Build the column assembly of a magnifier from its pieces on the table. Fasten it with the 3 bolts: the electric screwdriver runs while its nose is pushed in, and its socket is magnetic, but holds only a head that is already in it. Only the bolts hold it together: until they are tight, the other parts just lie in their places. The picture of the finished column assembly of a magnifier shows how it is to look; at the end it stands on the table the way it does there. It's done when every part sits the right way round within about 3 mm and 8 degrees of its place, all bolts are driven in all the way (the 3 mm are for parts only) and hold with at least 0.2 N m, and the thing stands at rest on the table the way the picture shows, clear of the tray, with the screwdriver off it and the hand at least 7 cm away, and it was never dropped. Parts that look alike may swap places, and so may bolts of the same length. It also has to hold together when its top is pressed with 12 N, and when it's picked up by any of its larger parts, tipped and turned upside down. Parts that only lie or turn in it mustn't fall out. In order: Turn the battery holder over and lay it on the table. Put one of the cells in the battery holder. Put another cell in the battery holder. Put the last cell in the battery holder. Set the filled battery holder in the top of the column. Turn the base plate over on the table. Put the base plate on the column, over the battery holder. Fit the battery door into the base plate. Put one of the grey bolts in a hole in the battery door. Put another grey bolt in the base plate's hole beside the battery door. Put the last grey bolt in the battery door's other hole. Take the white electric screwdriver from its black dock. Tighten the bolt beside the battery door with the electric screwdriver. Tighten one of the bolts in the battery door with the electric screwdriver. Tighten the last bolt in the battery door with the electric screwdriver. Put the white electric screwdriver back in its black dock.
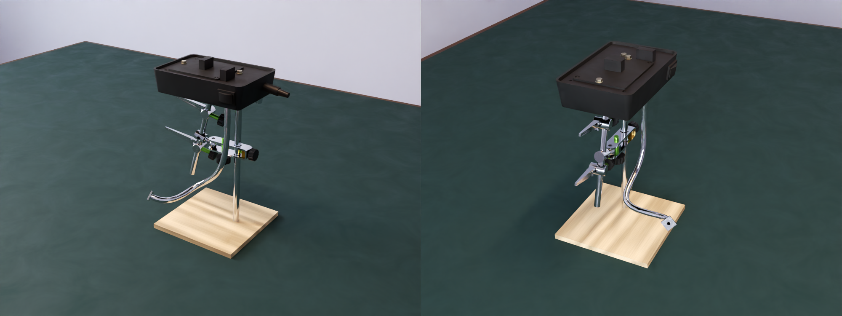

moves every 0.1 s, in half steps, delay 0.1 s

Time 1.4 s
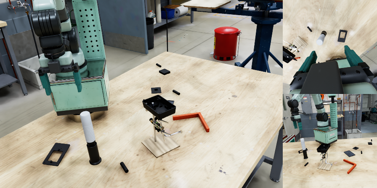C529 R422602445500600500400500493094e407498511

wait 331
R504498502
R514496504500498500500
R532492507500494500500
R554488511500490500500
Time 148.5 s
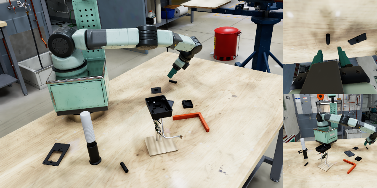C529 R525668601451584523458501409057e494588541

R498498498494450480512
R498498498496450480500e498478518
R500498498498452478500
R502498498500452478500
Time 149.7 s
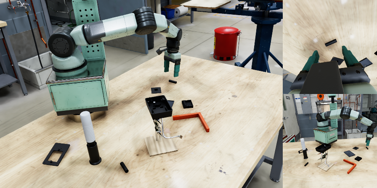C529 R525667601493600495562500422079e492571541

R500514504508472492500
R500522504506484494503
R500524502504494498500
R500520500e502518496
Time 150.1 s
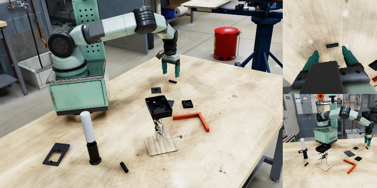C529 R525671602500600500575500434079e493572539

R500512500500500500496
R500506498
hold
hold
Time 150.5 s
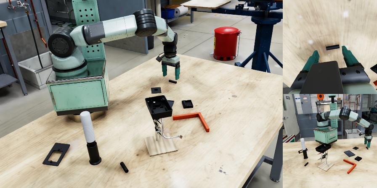C529 R525673602500600500575500434077e493574539

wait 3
R500500500500500500503
hold
hold
R500500500500500500496
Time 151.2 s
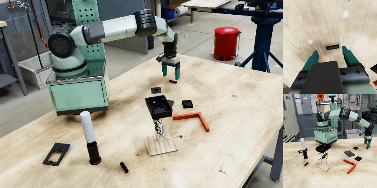C529 R525673602500600500575500434080e493574539

hold
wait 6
R500500500500500500503
R500502500
R502504500500500500497
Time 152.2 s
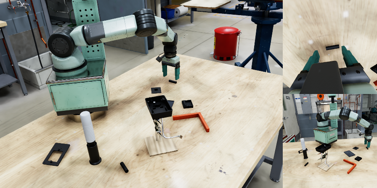C529 R525673602500600500575500434077e493574539

R506508496500500500497
R508512494500498500500
R508516492500498500497
R506518494500500500497
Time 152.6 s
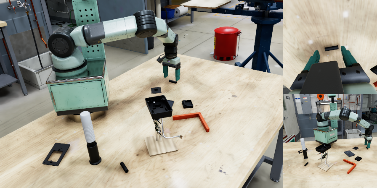C529 R526675601500600500576500435076e493576539

R504518496
R502514498500500500497
R500508500
R500502500500500498497
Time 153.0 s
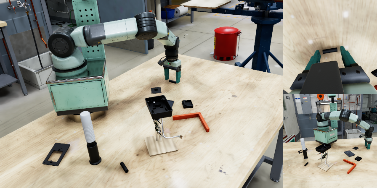C529 R527679600499600500576501435068e493578539

hold
R500500500500500500497
hold
R500500500500500500497
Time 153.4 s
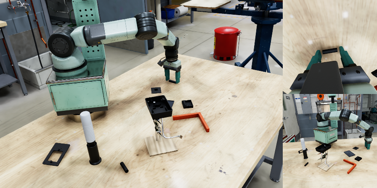C529 R527679600500600500576500435062e493577539

hold
R500500500500500500497
hold
R500500500500500500497
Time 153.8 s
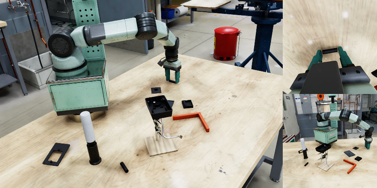C529 R527679600500600500576500435056e493577539

hold
R500500500500500500497
hold
R500500500500500500497
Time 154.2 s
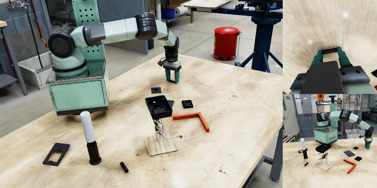C529 R527679600500600500576500435049e493577539

hold
R500500500500500500497
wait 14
R500498500
R500496500
R500492500
R500482500
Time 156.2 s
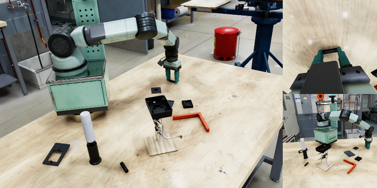C529 R527678600500600500576500435048e493577539

R500472498500498500500
R504466490500490500500
R506464482500480502500
R507466470500468502500e497486464
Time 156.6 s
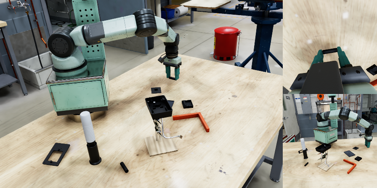C529 R528671598500600500581500441048e493572536

R509474460500458502500
R511478452500452500500
R511478452500450500500
R511480448500448502500
